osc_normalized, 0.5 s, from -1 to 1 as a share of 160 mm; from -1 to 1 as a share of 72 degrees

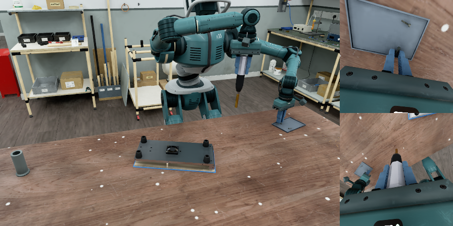R 429 19 333, 0 0 -100, -35 -94 0, 29. L 371 330 22, 0 0 -100, 24 -97 0, 11. Base. Camera 1293 -551 656, -85 26 -47, 29 96 1

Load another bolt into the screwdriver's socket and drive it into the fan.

[0.000, 0.000, 0.000, 0.000, 0.000, 0.000, 1.00, -0.001, -0.004, -0.046, 0.000, 0.000, 0.000, 0.80, 0.000, 0.000, 0.000]
